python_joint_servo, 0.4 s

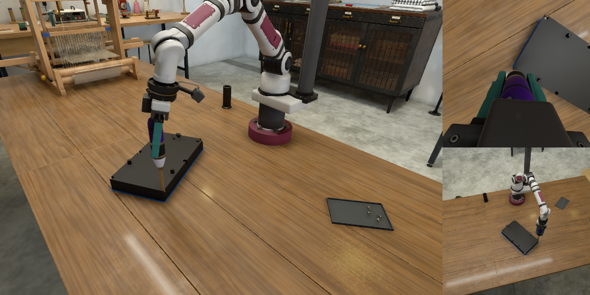R joints -10 42 72 -28 68 30, 526 57 171, 18 -11 -98, -55 -83 0, 34. Camera 803 615 538, -57 -64 -52, -75 66 1
arm.servo_j([-0.174, 0.727, 1.258, -0.494, 1.179, 0.519])
arm.gripper.move(0.034)

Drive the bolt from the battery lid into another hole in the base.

arm.servo_j([-0.179, 0.731, 1.267, -0.497, 1.166, 0.534])
arm.gripper.move(0.000)
